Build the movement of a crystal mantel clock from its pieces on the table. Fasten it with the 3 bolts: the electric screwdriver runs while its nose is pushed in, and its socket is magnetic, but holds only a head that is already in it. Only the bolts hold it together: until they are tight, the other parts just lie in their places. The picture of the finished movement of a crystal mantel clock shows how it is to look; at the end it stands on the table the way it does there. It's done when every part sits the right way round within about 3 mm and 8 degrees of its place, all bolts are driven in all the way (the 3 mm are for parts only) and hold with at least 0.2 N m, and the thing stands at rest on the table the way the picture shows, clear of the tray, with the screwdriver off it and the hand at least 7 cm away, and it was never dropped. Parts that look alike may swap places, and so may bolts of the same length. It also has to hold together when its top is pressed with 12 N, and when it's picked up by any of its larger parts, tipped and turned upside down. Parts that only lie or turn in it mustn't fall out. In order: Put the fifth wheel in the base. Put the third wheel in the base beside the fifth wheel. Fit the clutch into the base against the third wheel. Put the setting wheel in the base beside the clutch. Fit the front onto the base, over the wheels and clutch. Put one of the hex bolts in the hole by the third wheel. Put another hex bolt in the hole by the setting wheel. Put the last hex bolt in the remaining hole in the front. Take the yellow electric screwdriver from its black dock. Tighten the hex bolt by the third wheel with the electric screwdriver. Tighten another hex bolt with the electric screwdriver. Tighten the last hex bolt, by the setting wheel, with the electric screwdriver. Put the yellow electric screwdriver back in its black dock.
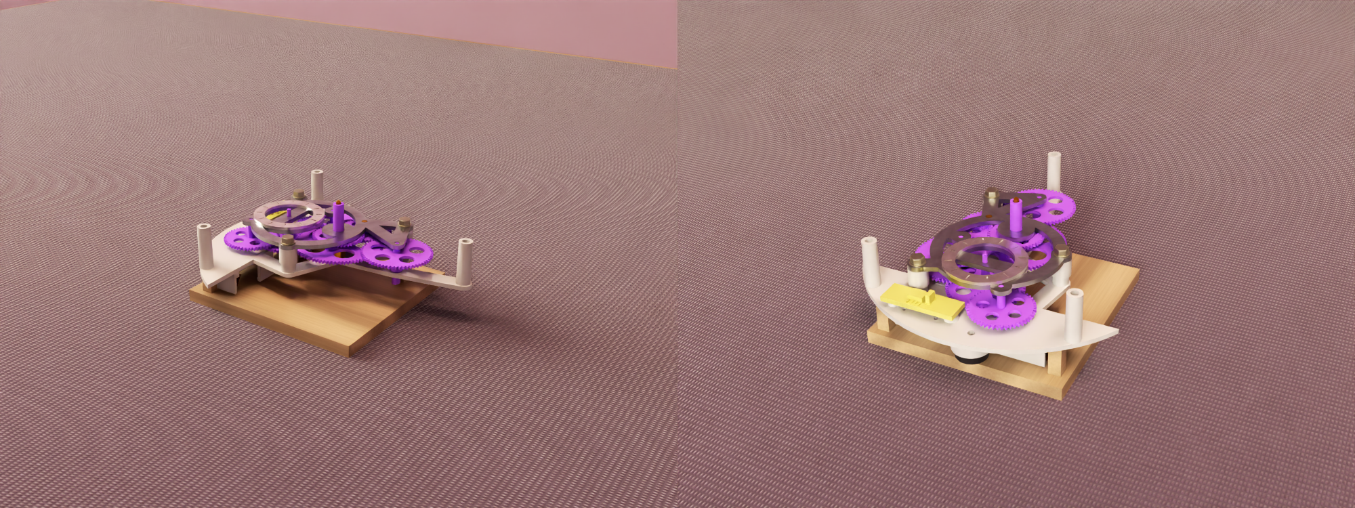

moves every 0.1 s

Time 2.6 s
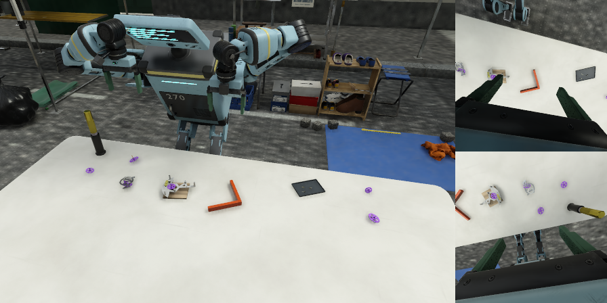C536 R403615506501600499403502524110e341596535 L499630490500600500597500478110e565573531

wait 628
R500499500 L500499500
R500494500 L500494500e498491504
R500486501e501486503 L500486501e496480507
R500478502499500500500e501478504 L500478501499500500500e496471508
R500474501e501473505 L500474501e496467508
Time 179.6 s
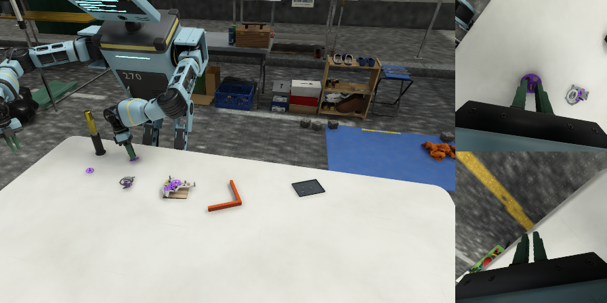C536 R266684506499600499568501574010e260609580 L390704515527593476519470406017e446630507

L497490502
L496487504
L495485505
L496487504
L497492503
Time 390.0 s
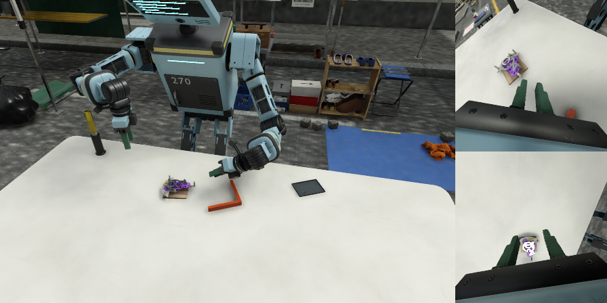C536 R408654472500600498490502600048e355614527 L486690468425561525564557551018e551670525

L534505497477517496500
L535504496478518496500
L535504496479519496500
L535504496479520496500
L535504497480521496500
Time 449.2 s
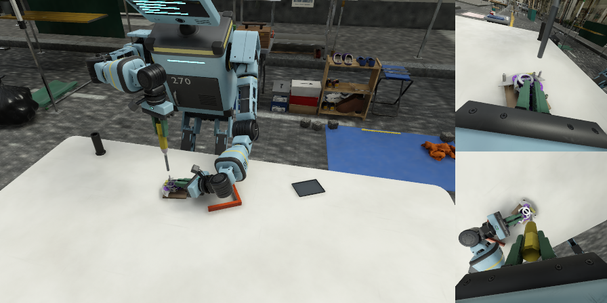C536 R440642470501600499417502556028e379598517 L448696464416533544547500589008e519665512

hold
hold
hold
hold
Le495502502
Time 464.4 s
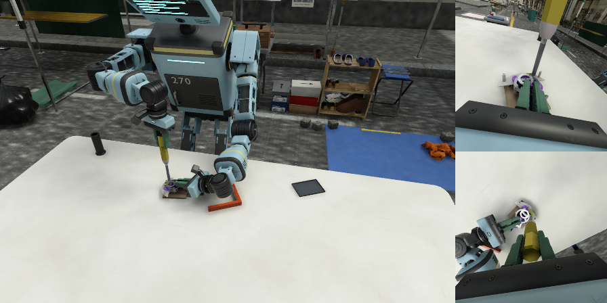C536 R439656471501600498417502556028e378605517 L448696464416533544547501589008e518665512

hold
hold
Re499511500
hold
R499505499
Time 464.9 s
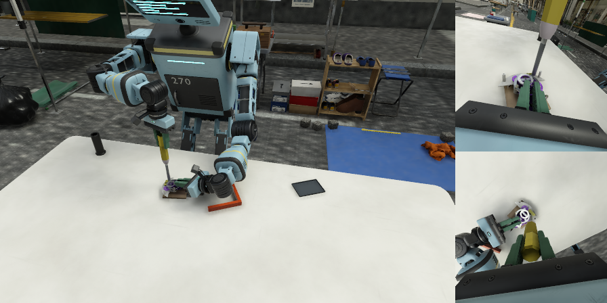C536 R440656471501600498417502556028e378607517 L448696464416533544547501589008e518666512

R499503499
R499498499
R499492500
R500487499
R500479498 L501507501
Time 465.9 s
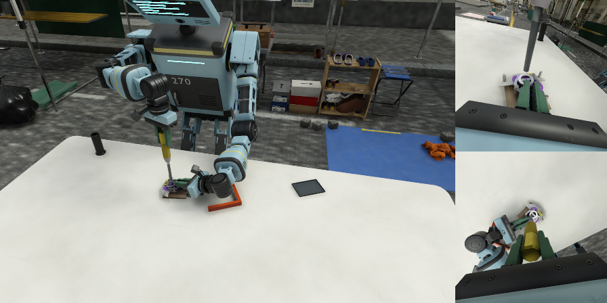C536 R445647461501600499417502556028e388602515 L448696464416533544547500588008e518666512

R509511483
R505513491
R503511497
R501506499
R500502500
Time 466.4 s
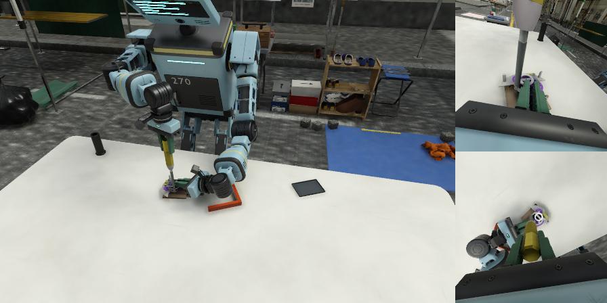C536 R447652458501600498417502556028e394604515 L448696464416533544547500588008e518666512

hold
hold
hold
hold
hold
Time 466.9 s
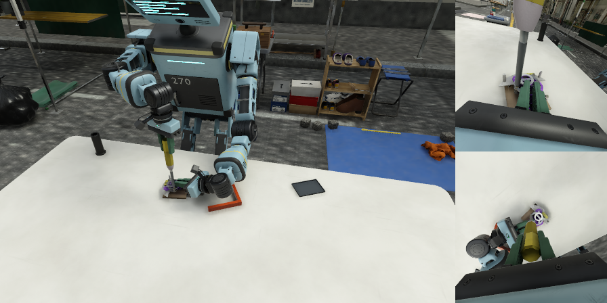C536 R447652458501600498417502556028e394604515 L448696464416533544547501589008e518666512

R500500499
hold
hold
hold
hold
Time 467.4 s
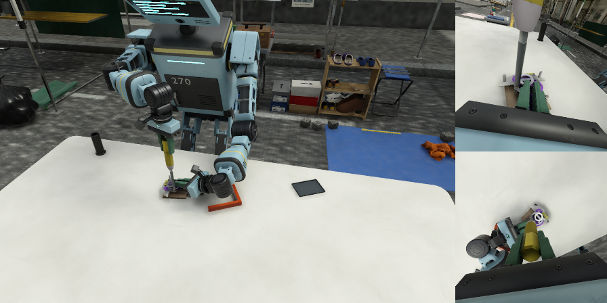C536 R447652458501600498417502556028e394604515 L448696464416533544547501589008e518666512

hold
hold
hold
hold
hold
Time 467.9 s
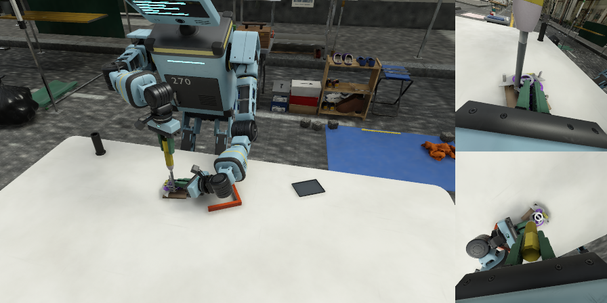C536 R447652458501600498417502556028e394604515 L448696464416532544547501589008e518666512

hold
hold
hold
hold
hold
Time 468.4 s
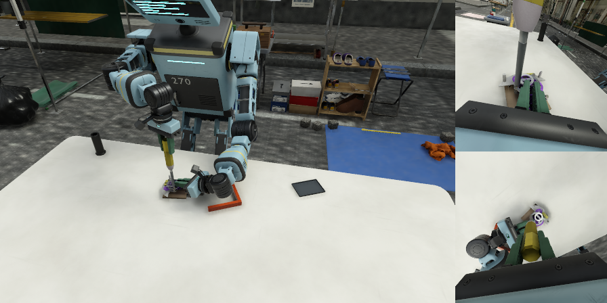C536 R447652458501600498417502556028e394604515 L448696464416532544547501589008e518666512

hold
hold
hold
hold
hold
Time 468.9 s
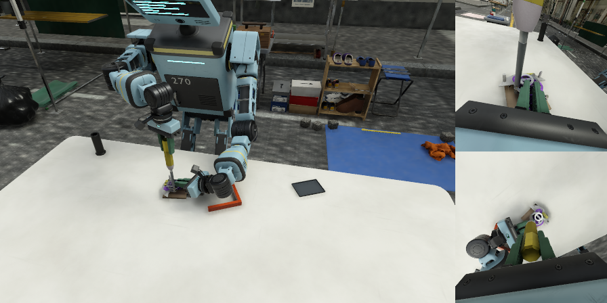C536 R447652458501600498417502556028e394604515 L448696464416532544547501589008e518666512

hold
hold
hold
hold
hold
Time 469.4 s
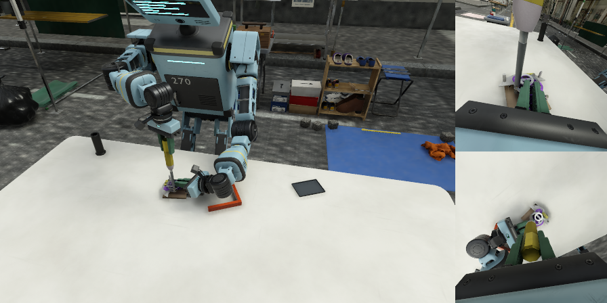C536 R447652458501600498417502556028e394604515 L448696464416532544547501589008e518666512

hold
hold
hold
hold
hold
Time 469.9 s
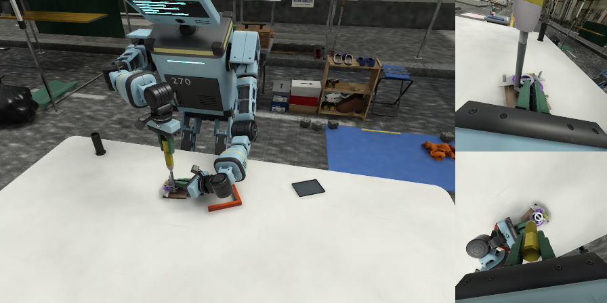C536 R447652458501600498417502556028e394604515 L448696464416532544547501589008e518666512

hold
hold
hold
hold
hold
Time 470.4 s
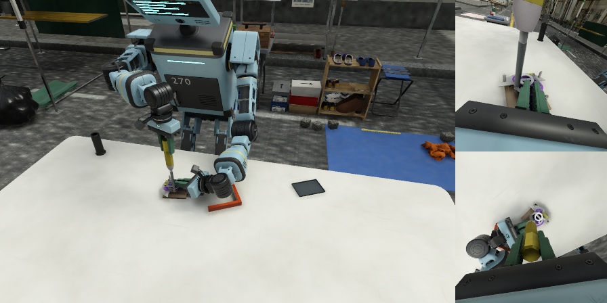C536 R447652458501600498417502556028e394604515 L448696464416532544547501589008e518666512

hold
hold
hold
R500501499
R500504499
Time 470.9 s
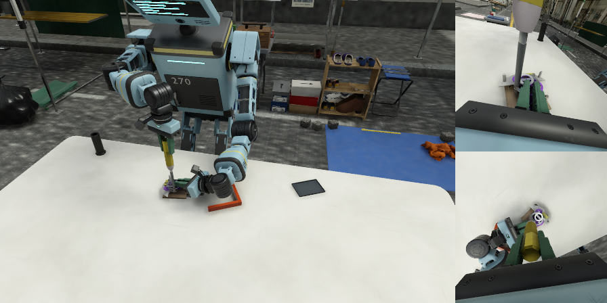C536 R447652458501600498417502556028e394604514 L448696464416532544547501589008e518666512

R500506500
R500507500
R500508499
hold
R500506499
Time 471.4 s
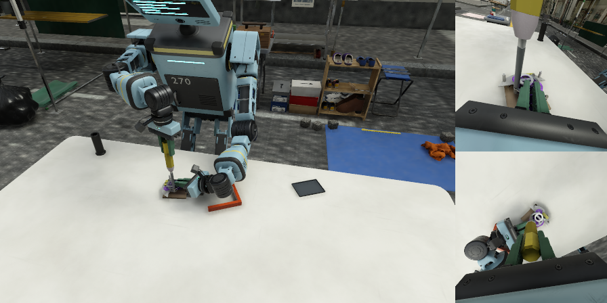C536 R447654458501600498417502556028e395605514 L448696464416533544547501589008e518666512

hold
R500506500
hold
R500506499
hold
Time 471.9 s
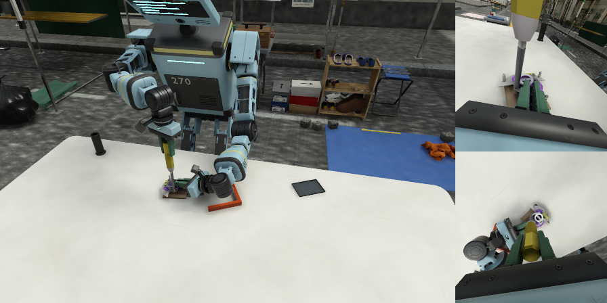C536 R447655458501600498417502556028e394605514 L448696464416533544547501589008e518666512

R500506499
R500507499
hold
hold
hold
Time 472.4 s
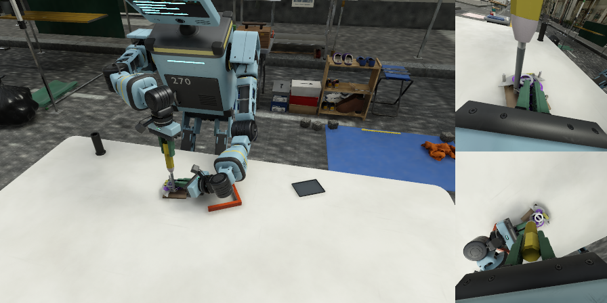C536 R447655458501600498417502556028e395606514 L448696464416533544547501589008e518666512

R500507499
hold
hold
hold
hold
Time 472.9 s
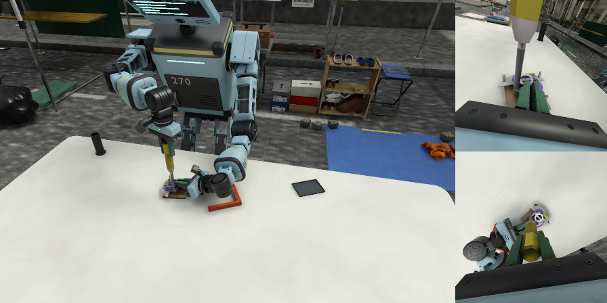C536 R447655458501600498417502556028e395606514 L448696464416533544547501589008e518666512

R500507499
hold
hold
hold
R500507499
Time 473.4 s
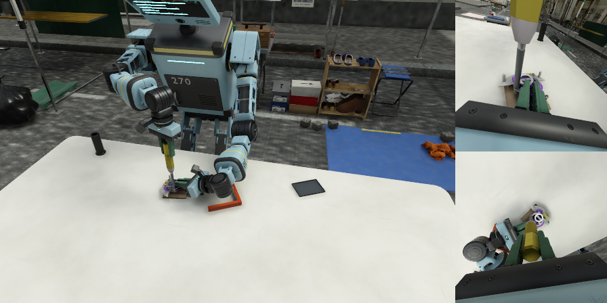C536 R447655458501600498417502556028e395606514 L448696464416533544547501589008e518666512

hold
hold
hold
R500507499
hold
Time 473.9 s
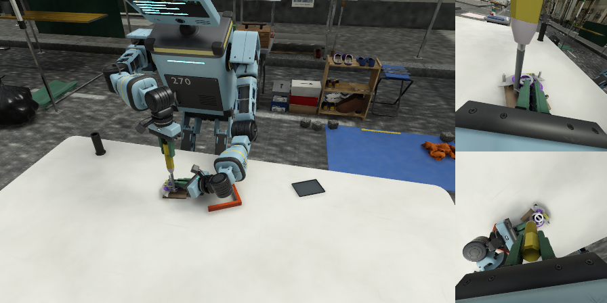C536 R447655458501600498417502556028e395606514 L448696464416533544547501589008e518666512

hold
R500507499
hold
hold
hold
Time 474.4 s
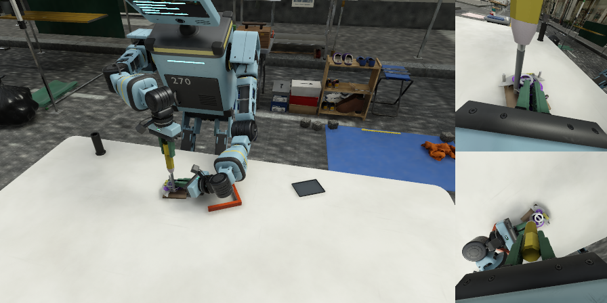C536 R447656458501600498417502556028e395606514 L448696464416533544547501589008e518666512

hold
hold
hold
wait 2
Re498499500
hold
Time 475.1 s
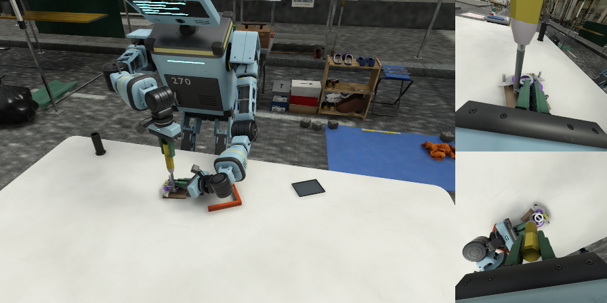C536 R447656458501600498417502556028e395605514 L448696464416533544547501589008e518666512

hold
R499504500
R499501500
R500495499
R501489499
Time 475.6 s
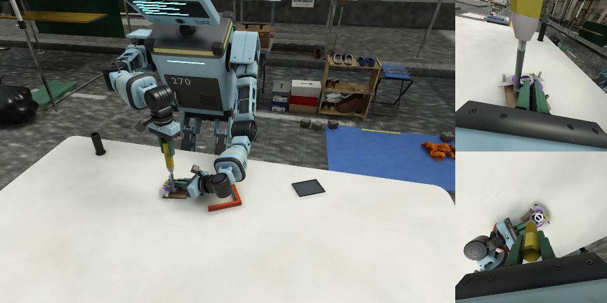C536 R447654458501600498417502556028e394604514 L448696464416532544547500588008e518666512

R501483499
R501479502
R505483507
R510487512
R515495519
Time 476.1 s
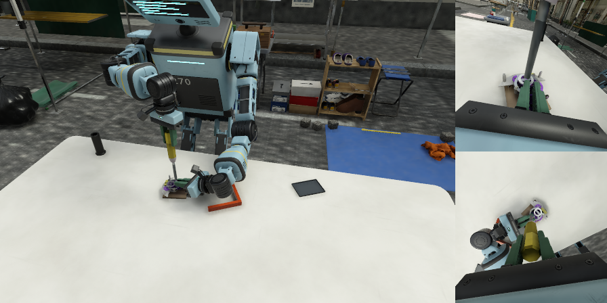C536 R450645462501600498417502556028e394600515 L448696464416533544547500588008e518666512

R517501523
R514508519
R510512513
R505514507
R502513502
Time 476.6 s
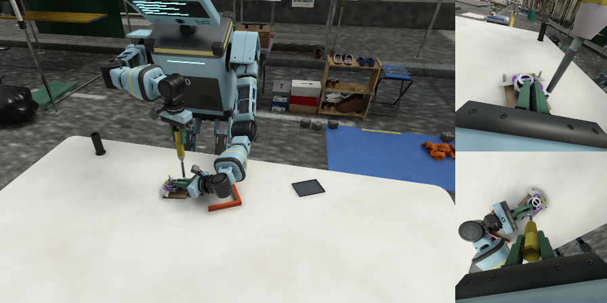C536 R456651470501600498417502556028e393602515 L448696464416533544547500588008e518666512

hold
R501502500
hold
hold
R500500499
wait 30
R500501499
R500504499
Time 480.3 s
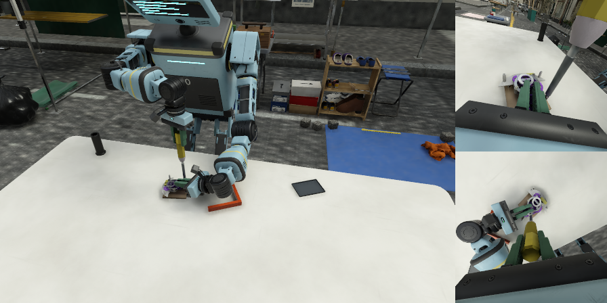C536 R456652470501600498417502556028e393603515 L448696464416532544547501589008e518666512

R500507499
R500507499
R500507499
hold
R500505500
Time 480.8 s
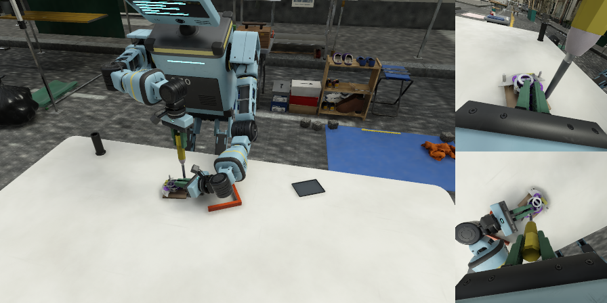C536 R456654470501600498417502556028e393604515 L448696464416533544547501589008e518666512

R500505499
R500505499
R500506499
hold
hold
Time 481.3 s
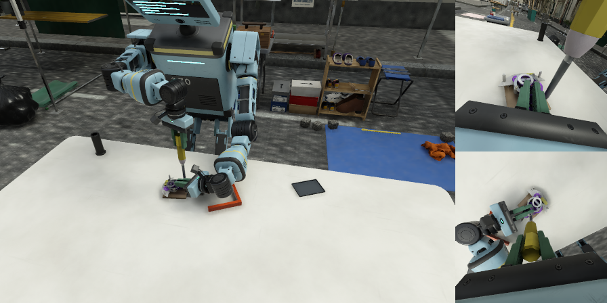C536 R456655470501600498417502556028e393605515 L448696464416533544547501589008e518666512

R499505499
R499506499
hold
hold
R500506499
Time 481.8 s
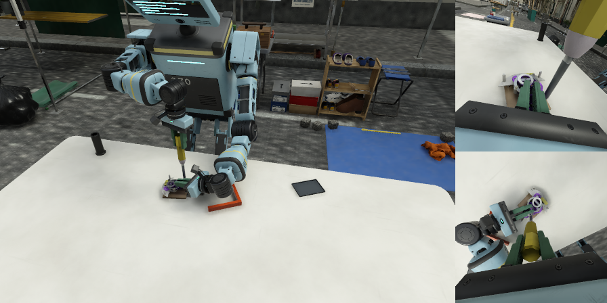C536 R456655470501600498417502556028e393605515 L448696464416533544547501589008e518666512

hold
hold
hold
R500506499
hold
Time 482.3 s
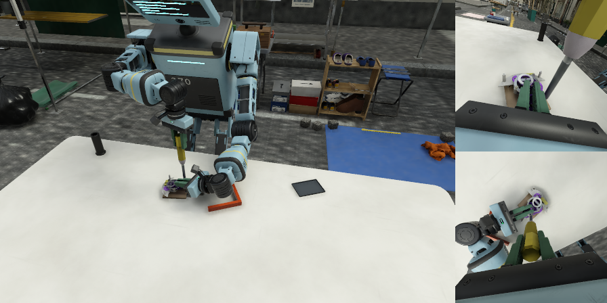C536 R456655470501600498417502556028e393605515 L448696464416533544547501589008e518666512

hold
R499507499
hold
R500506499
hold
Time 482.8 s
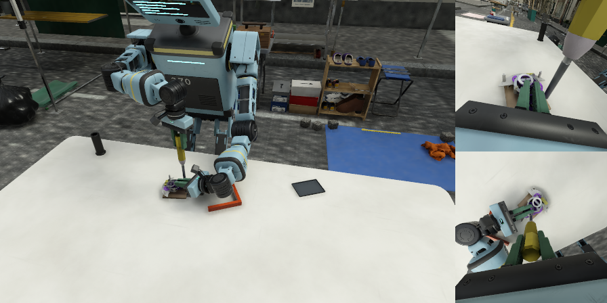C536 R456655470501600498417502556028e393605515 L448696464416533544547501589008e518666512

R500506499
hold
hold
R500506499
hold
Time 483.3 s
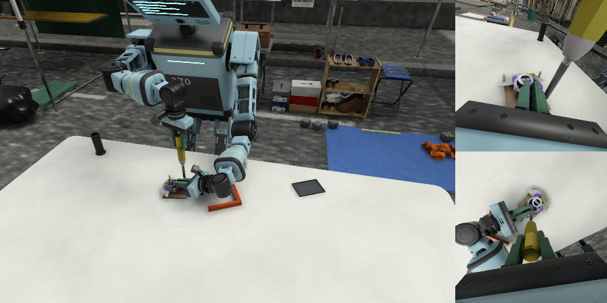C536 R456655470501600498417502556028e393605515 L448696464416533544547501589008e518666512

R500507500
hold
R499506499
hold
hold
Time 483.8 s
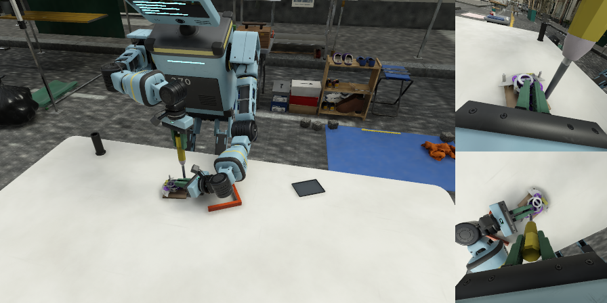C536 R456656470501600498417502555028e393605515 L448696464416533544547501589008e518666512

R500507499
hold
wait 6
R499504499
R499500499
R499495499
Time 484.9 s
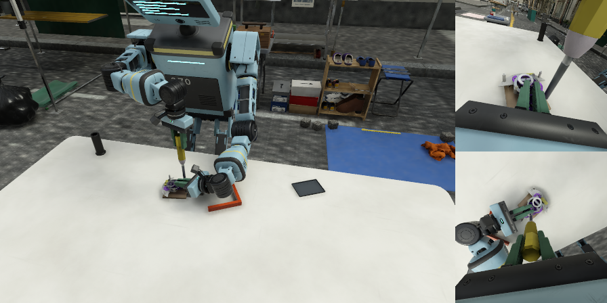C536 R456655470501600498417502556028e393605515 L448696464416533544547501588008e518666512

R500490499
R500480500
R501472500
R500474500
R499479499
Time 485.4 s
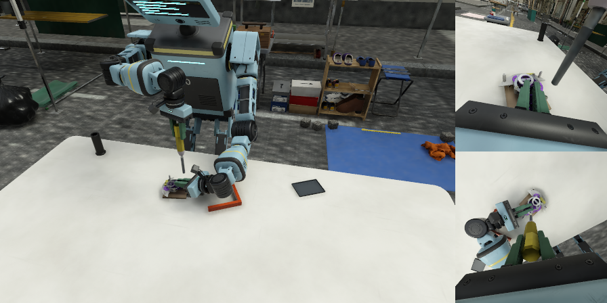C536 R456645470501600498417502556028e393599515 L448696464416533544547501589008e518666512

R499488499
R500496499
hold
hold
hold
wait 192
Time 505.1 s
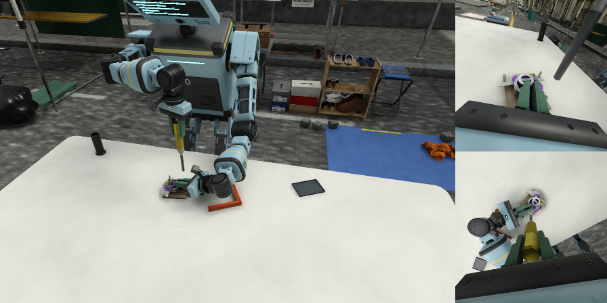C536 R456642470501600498417502556028e394598515 L448696464416532544547501589008e518666512

R497499501500501500500 L501505501
R491498504500504500500 L501503501
R481497509500509500500 L502497501
R470496516500513500500 L502490501
R462495521501516500500 L506483499
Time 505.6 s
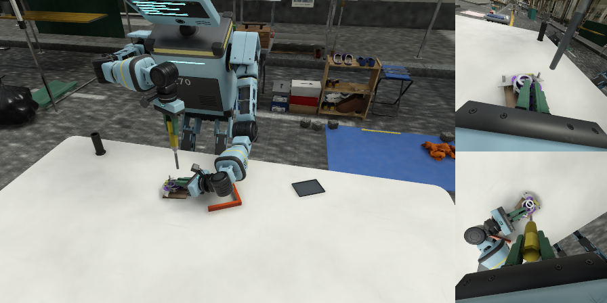C536 R448641474501600498425502566028e384598516 L449694464417534544547500589008e519667513

R460495524501518500500 L514481497
R460496524501519500500 L525481495
R458495524501519500500 L536482493
R457495523501519500500 L543483491
R457495523500519500500 L545483490e531486493
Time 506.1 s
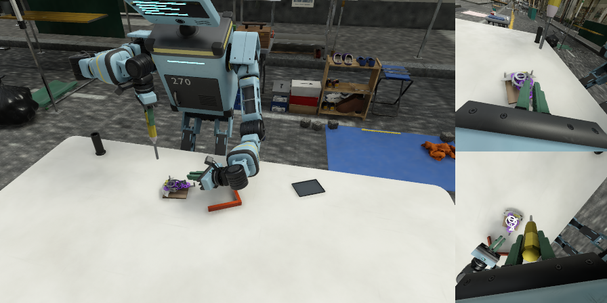C536 R425638486501600498453502588028e359598525 L464683461417534544546500589008e529666512

R458496524500519500500 L543483491e533483492
R459495524501519500500 L539485493e531484494
R460496524501519500500 L528490495e525488495
R460495523500519500500 L516494497
R458495523501519500500 L506498499
